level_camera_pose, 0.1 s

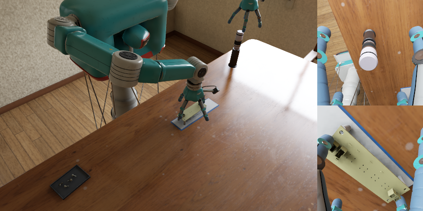R 148 769 824, 3 100 3, -76 5 -65, 123, tips 0 -68 124, 85 0 118, 0 68 124, -75 0 122. L 426 572 1230, 0 100 0, 96 0 -28, 126, tips 0 72 123, 73 0 123, 0 -73 123, -73 0 123. Base. Camera 816, 0 67 74, 100 -1 0
R537692456503600503424505435123t500500500i500500500m500500500r500500500 L607643557500600500596500472126t500500500i500500500m500500500r500500500 B500500500

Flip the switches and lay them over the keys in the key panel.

R537692457503600503424505436108t500530503m500460502 L606643557
